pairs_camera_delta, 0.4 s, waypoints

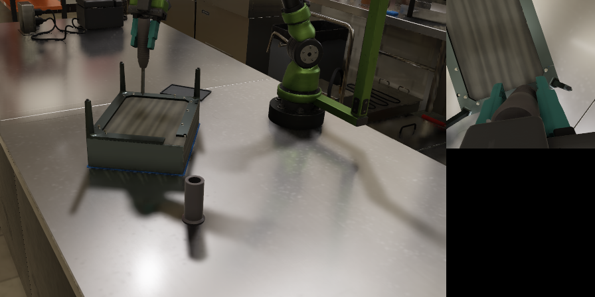R -216 -283 1374, -16 99 1, -97 -16 18, 37. Camera 604, 5 -89 -44

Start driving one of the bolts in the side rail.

position x=+0 y=+5 z=+4 rotation rx=+0.3 ry=+0.0 rz=-0.6 grip=-10
